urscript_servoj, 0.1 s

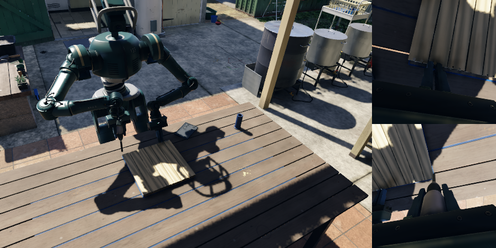R joints 67 43 -74 117 75 -97 74, 393 -153 194, 1 0 -100, -6 -100 0, 34. L joints 37 37 -85 118 9 -79 82, 372 96 33, 52 -5 -85, -6 -100 2, 6. Torso joints 442. Base. Camera 1442 -494 1104, -64 46 -61, 54 84 6
servoj([1.1697, 0.7542, -1.2884, 2.0378, 1.3053, -1.6976, 1.2853]) # right
rq_move(176) # right
servoj([0.6428, 0.6429, -1.4883, 2.0602, 0.1530, -1.3789, 1.4397]) # left
rq_move(241) # left
set_torso([0.442])
set_base([0.000, 0.000, 0.0000])

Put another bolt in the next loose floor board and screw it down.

servoj([1.1706, 0.7547, -1.2871, 2.0389, 1.3069, -1.6983, 1.2855]) # right
rq_move(199) # right
servoj([0.6413, 0.6423, -1.4890, 2.0572, 0.1511, -1.3762, 1.4401]) # left
rq_move(205) # left
set_base([0.000, 0.000, 0.0001])
